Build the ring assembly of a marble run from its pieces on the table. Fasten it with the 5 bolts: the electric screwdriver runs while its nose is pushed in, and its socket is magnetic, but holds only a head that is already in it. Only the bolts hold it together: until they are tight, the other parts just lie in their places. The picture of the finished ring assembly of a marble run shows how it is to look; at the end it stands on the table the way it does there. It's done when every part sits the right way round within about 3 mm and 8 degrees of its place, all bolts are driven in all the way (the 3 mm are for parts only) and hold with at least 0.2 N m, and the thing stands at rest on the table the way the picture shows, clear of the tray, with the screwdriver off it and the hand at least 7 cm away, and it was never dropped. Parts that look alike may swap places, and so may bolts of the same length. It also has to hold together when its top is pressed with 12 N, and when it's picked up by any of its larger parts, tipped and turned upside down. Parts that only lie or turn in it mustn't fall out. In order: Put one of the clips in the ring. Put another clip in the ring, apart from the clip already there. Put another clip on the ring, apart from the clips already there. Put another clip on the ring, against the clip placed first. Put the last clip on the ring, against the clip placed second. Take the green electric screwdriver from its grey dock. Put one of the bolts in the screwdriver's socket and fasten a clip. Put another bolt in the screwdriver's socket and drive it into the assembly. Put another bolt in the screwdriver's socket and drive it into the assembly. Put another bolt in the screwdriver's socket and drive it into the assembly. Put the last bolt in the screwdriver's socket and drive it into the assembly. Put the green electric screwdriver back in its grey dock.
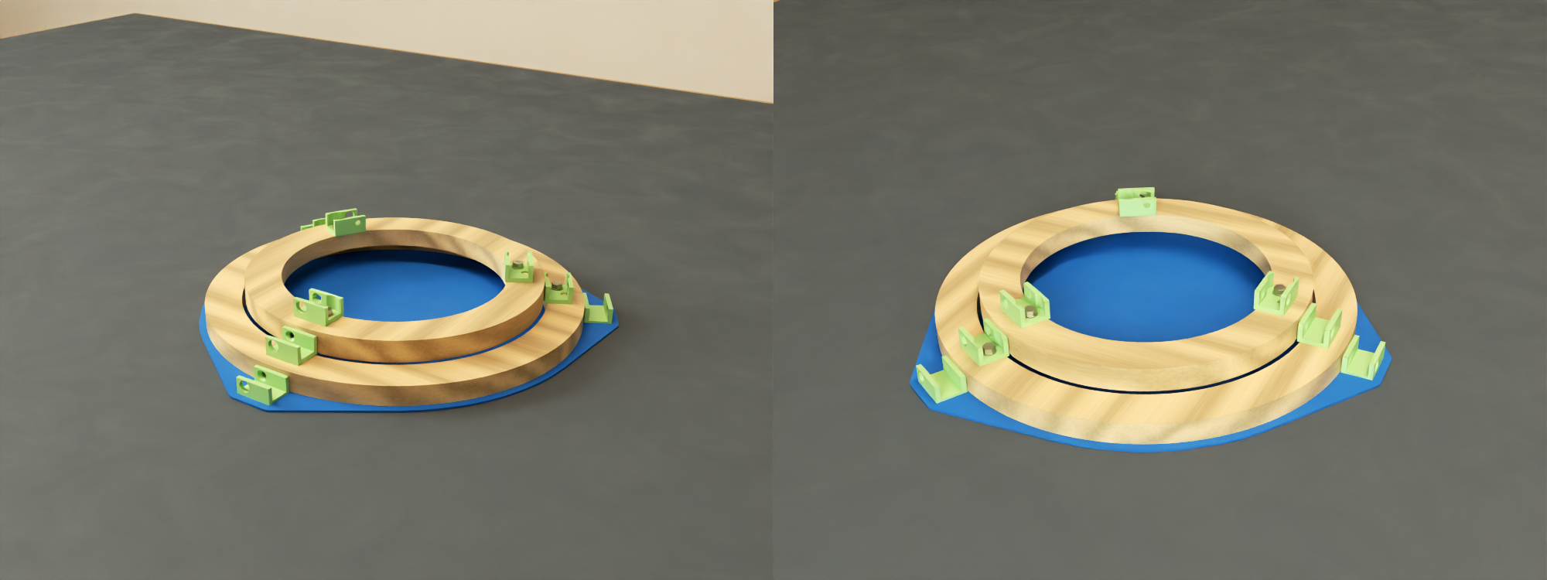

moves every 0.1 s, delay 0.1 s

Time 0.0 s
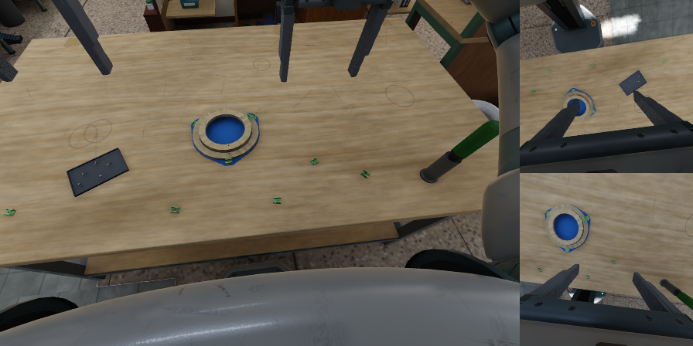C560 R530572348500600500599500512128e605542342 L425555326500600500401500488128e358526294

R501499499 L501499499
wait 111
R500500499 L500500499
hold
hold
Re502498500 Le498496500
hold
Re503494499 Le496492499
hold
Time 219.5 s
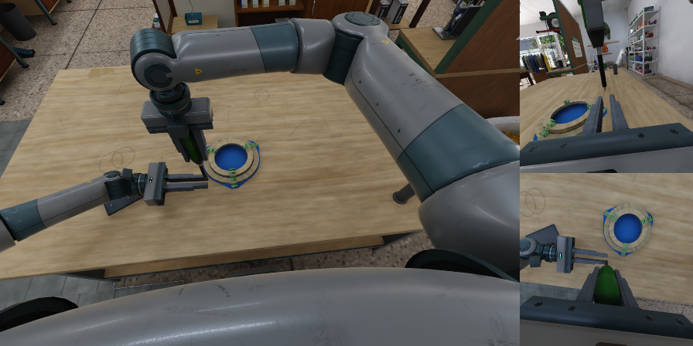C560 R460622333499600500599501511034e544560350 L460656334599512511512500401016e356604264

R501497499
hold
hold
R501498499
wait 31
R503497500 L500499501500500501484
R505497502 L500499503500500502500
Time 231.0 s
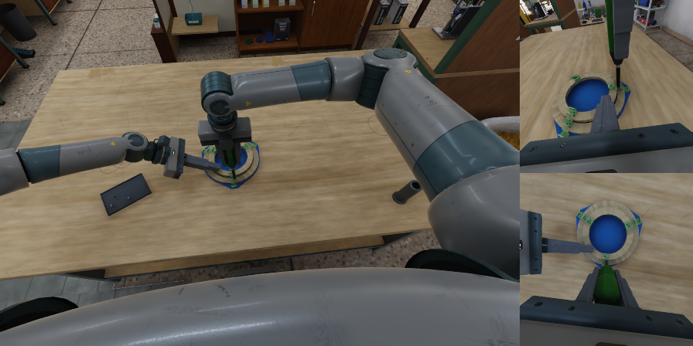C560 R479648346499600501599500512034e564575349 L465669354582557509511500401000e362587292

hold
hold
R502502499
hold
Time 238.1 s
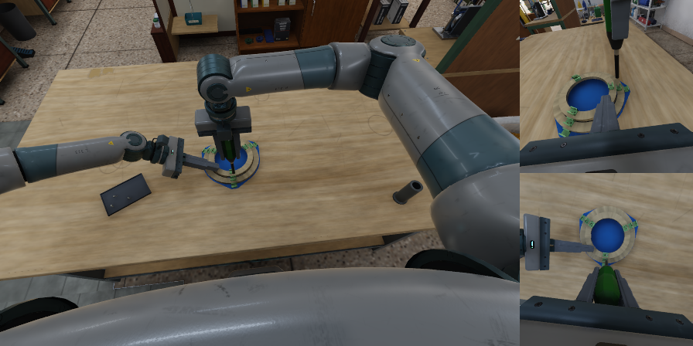C560 R479639345499600502599501512034e565569350 L463667354581557509511500401000e361585291

L477478496497498501513
L472480495492495502500e485475492
L468484493486491503500
L467489493480486505500
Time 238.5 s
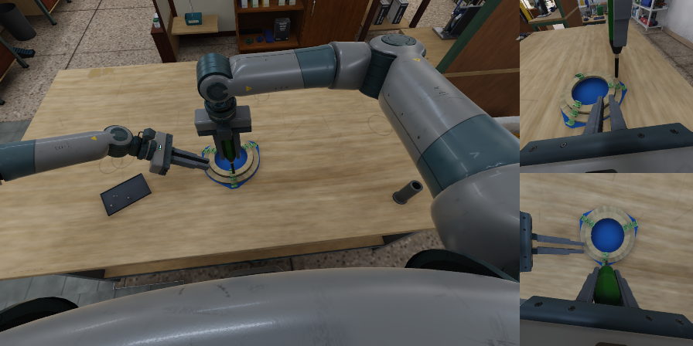C560 R479638346499600502599501512034e565569350 L453660352579560509519490402013e356578288

L468495491475481506500
L470498491472477507500
L470501490470475508500
L471501489470473508500
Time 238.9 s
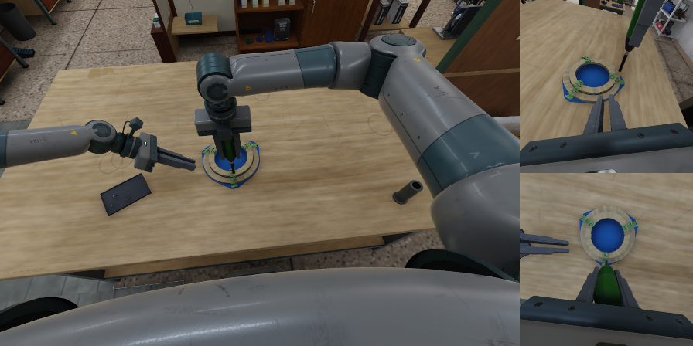C560 R479638346499600502599501512034e565569350 L444660350573568508541466415013e352567287

L470502488470472509500
L470502488471470509500e499470503
Re499503500 L469503490472469509500e497478499
L469503490473469509500e496487495
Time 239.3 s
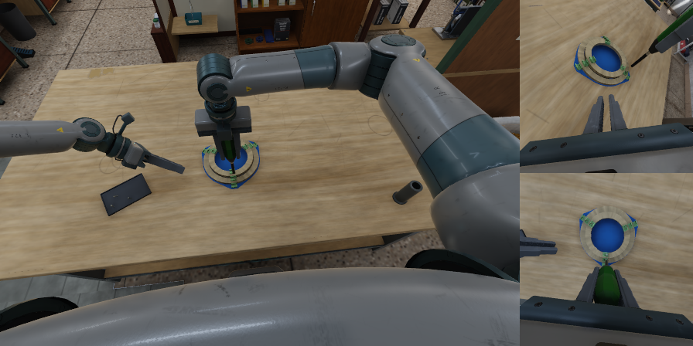C560 R479639346499600502599501512034e565569350 L433662347564577507568448448013e351557287

L470504489474468509500e494494491
L470502489475467509500e493497488
L470503489476466510500e492501487
L469502490477465510500e492503486
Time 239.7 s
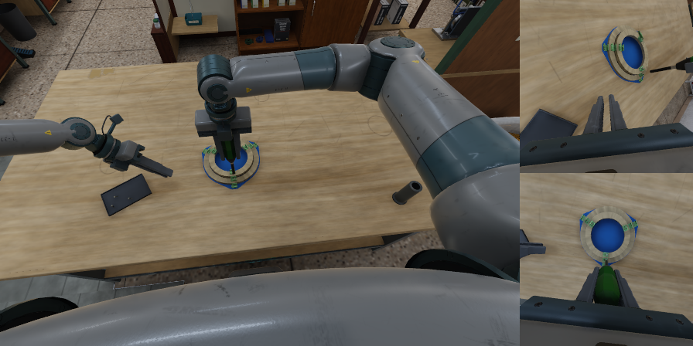C560 R479639346499600502599501512034e565570350 L423663343553584505585447493013e348555283

L469501490479464510500
L469499491480464510500e494498488
L470501489481463510500
L470503489482463510500e495503489
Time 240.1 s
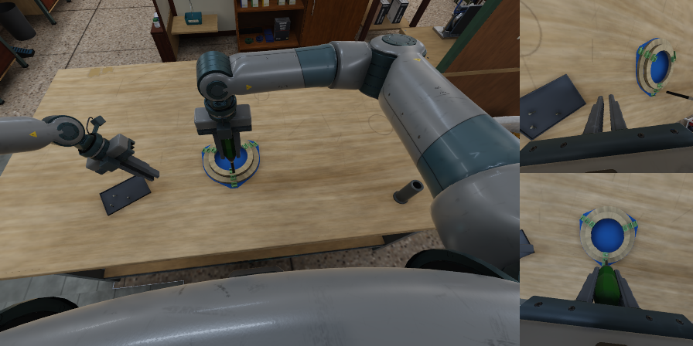C560 R479639346499600502599501512034e565569350 L412663340541591504583460539013e346554278

L470504489483462510500
L470503490485461510500
L471501490486461511500e497499493
L471500490488461511500
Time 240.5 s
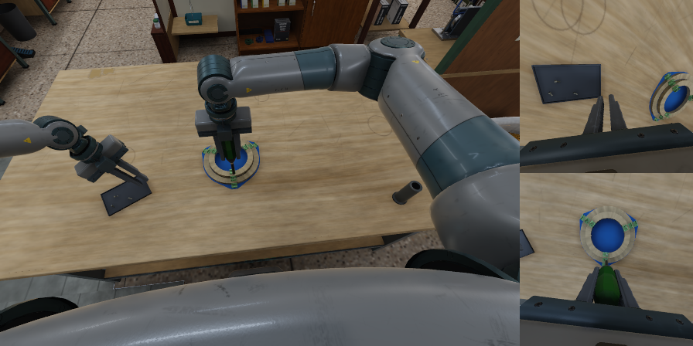C560 R479639346499600502599501512034e565570350 L402665337529596503560480577013e344554274

L471499490489461511500
L470501489490460511500
L470501489492460511500
L470502489493460511500
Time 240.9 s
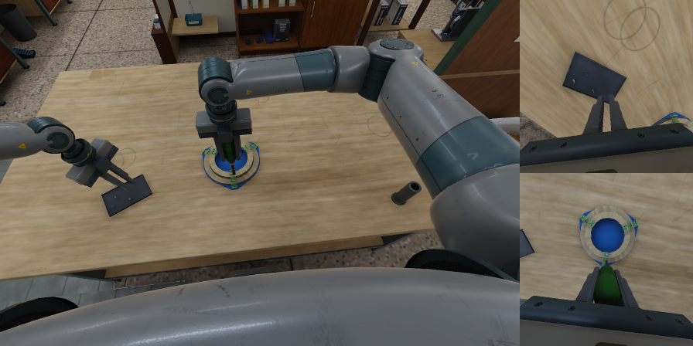C560 R479641346499600502599501512034e565571350 L391667333515599501515496599013e343555271

L471503490495461511500
L474505492496465510500
L478507493497471509500e499509498
L484509494498478507500
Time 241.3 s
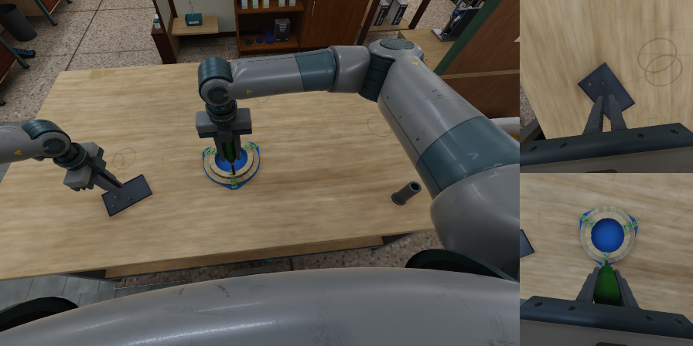C560 R479640346499600502599501512034e565570350 L383668331505600501480500598013e342555269

L490511496499486505500
L495509498500492502500
L498508499
L500506499
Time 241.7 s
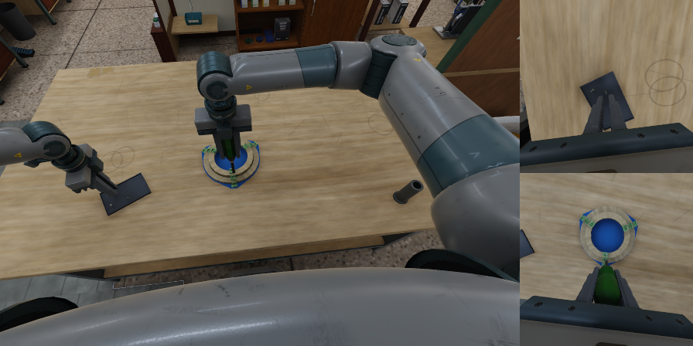C560 R479638346499600502599501512034e565569350 L380670330501600500468500595013e342556269

hold
L501500499500500501500
L501499499
hold
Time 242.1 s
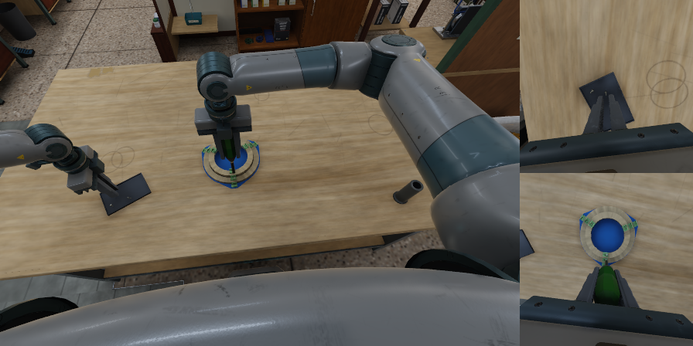C560 R479638346499600502599501512034e565569350 L380671330500600500467500594013e342556270

hold
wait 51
R499496498 L501499500500500500503
R493489493 L501502500500501500500
R484478487 L501505500500502500495
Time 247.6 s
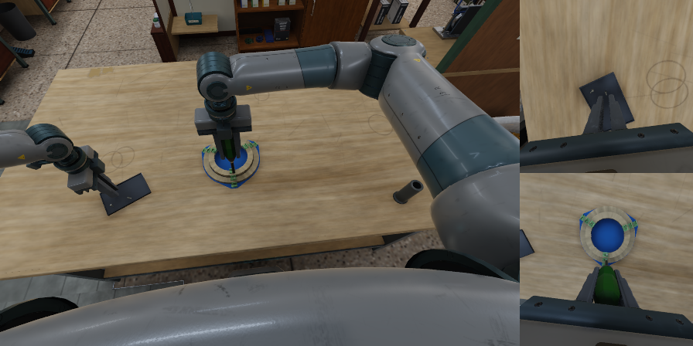C560 R479638345499600502599501512034e564569350 L380671330500600500467500595016e342556270

R472465478 L501508499
R463456472 L501509499500502500500
R461457470 L501508499
R465465473499500500500 L501506500
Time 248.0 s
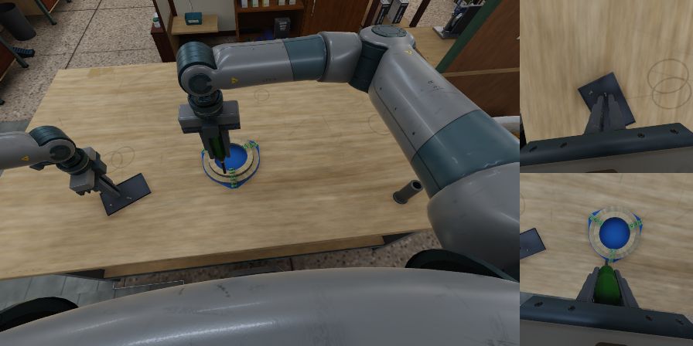C560 R470627339499600502599501512034e552562351 L380674330500600500469500595011e343558271

R478482482 L501504500500501501500
R490496490 L501504500
R498503496
L501502499
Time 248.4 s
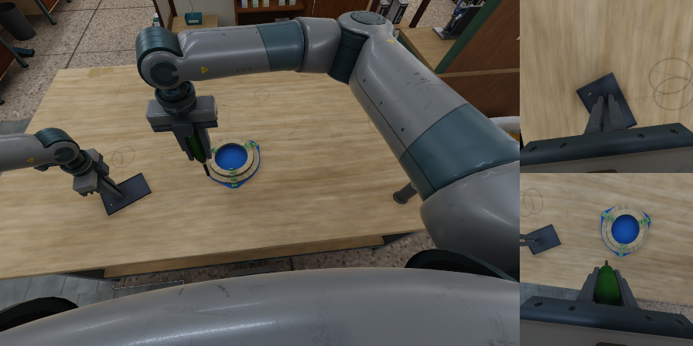C560 R462622333499600501599500512034e546560351 L380676331500600500470500596011e344559273

hold
L501501498
L501500498500500500503
hold
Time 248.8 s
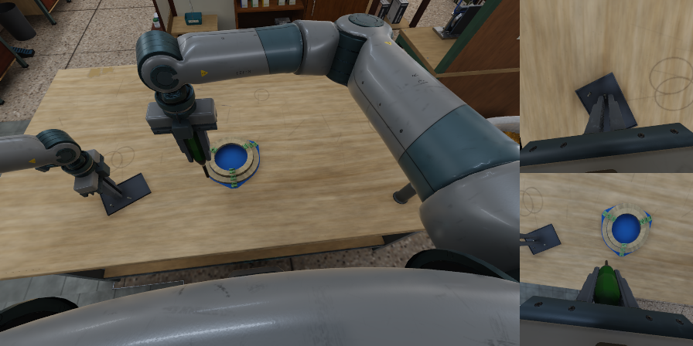C560 R462622333499600501599501512034e545561351 L380676331500600500471500596011e344559273

L501500499500500500495
hold
hold
L501500499500500500495
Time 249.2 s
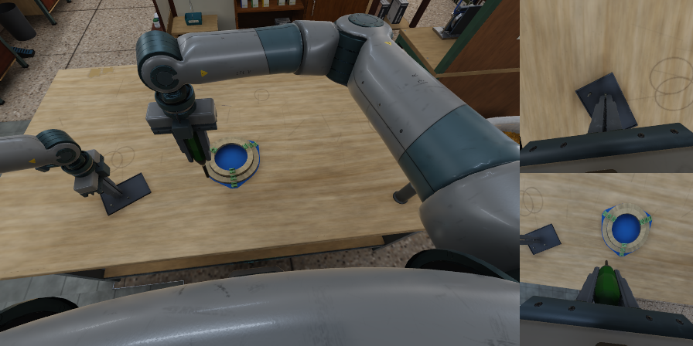C560 R462623333499600501599501512034e545561351 L380676331500600500470500596003e344559273

hold
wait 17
L501497499
L501494499
L503489499500502499500
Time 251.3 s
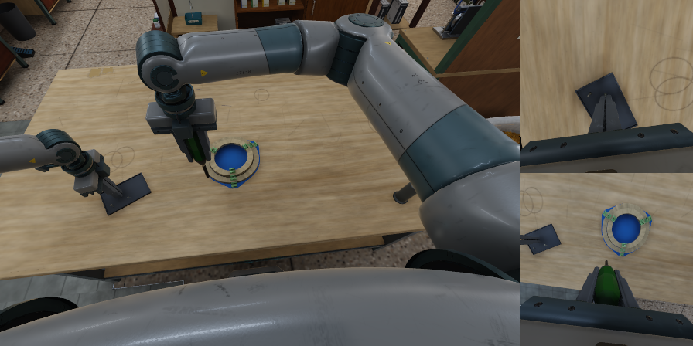C560 R462623333499600501599501512034e545561350 L380676331500600500470500596002e344559272

L505485500500505498500
L510483500501511496500
L515484501502517493500
L521487501503524490500
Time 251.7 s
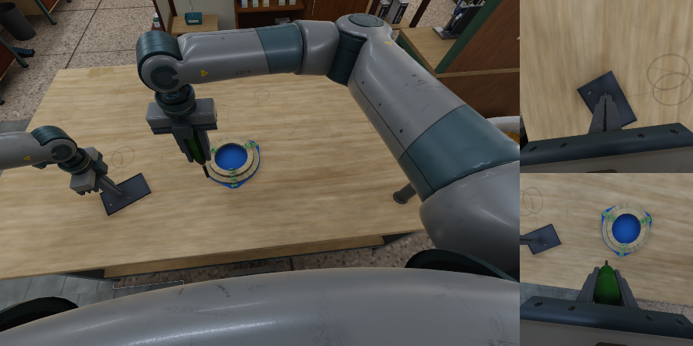C560 R462622333499600501599501512034e546561350 L382672331504600500481501598002e343557270

L525491500505530487500
L528493500507534485500
L530494501509536484500e499502495
L531494501511536484500
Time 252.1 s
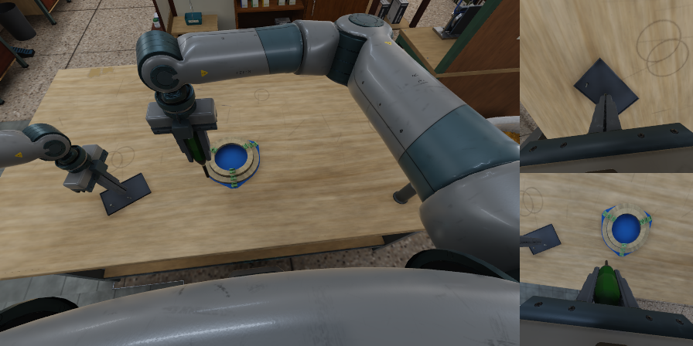C560 R462623333499600501599501512034e546560350 L390669331518598502512496599002e342558267

L531495500512536485500
L531496499514536485500
L531496499516536485500
L531495498518535485500
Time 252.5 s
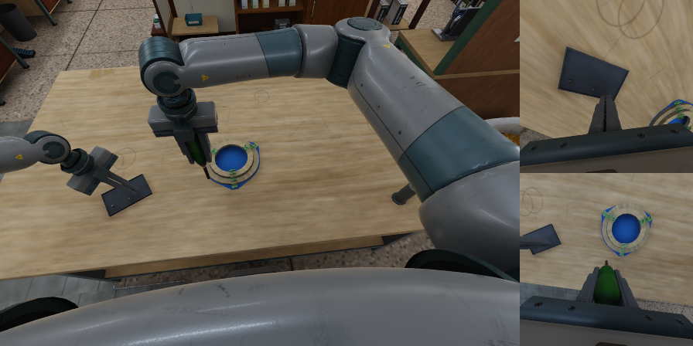C560 R462625333499600501599501512034e546562350 L400670332536593503549478585002e341562266

L531494499520534485500
L530493500522533486500
L530493500523532486500
L530494500524531486500
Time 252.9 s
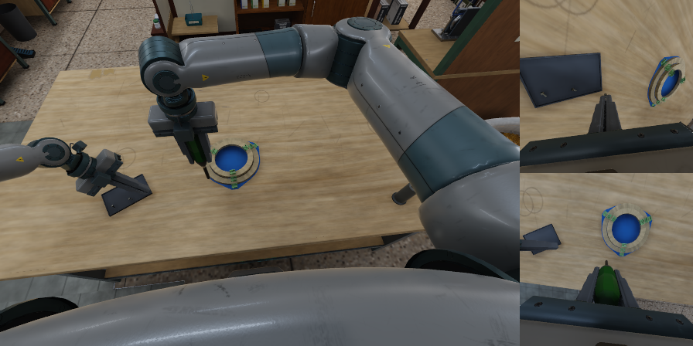C560 R462625333499600501599501512034e546562350 L410669332553585506570453553002e341566264

L531494500526530486500
L532494501527529486500
L531494501529528486500
L531494501530527486500
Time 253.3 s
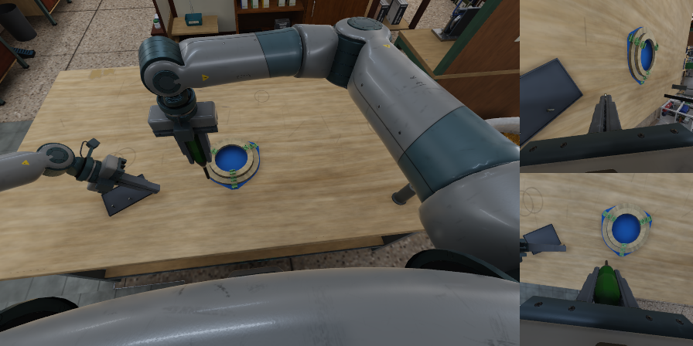C560 R462625333499600501599501512034e546562350 L420667332568573508572432511002e342573262

L531494500531525487500
L531493500532524487500e506527499
L531493499533522487500
L530492499534521487500
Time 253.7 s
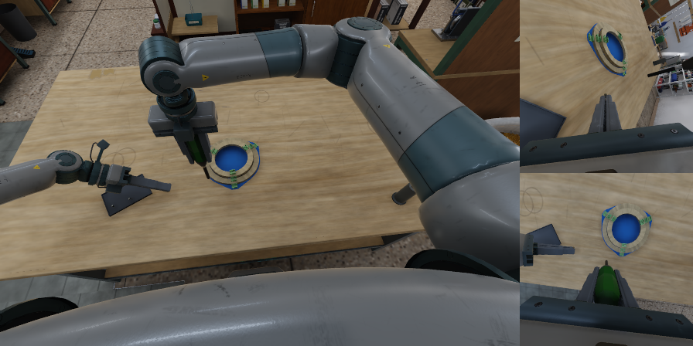C560 R462624333499600501599501512034e546562350 L430665333581559509558426466002e344581261

L529491499535519487500
L529492499537517487500
L529492499537515487500
L529493500538514487500
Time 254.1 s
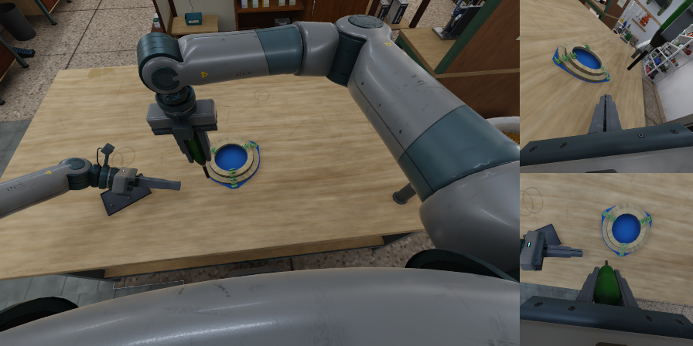C560 R462623333499600501599501512034e546561350 L439662332590542510536441428002e347591259

L529493500538512488500
L528493500537510489500
L527492500535508489500e518533498
L527492500529506491500
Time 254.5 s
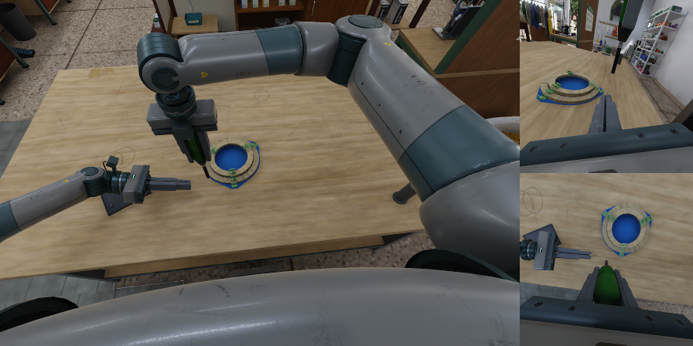C560 R462623333499600501599501512034e546561350 L448660333596524511518473405002e353603257

L527492500523504493500
L526493499515502495500
L523493499509501497500
L518494499
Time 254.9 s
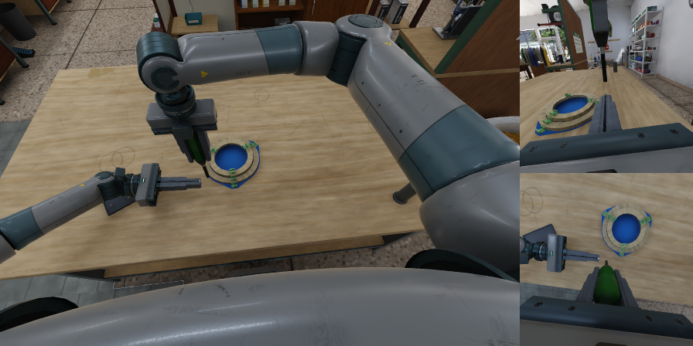C560 R462623333499600501599501512034e545561350 L458657333599513511512498401002e357610257

L512495500
L506497500501500500500
hold
hold
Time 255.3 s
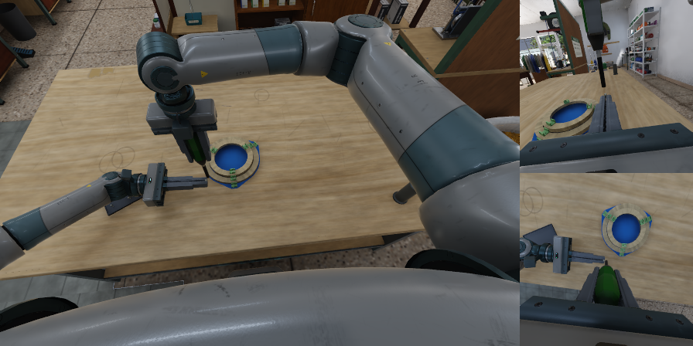C560 R462623333499600501599501512034e545561350 L460656333599512512512499401002e358610258

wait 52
R500498498
R498499497
R496499497
R495500497
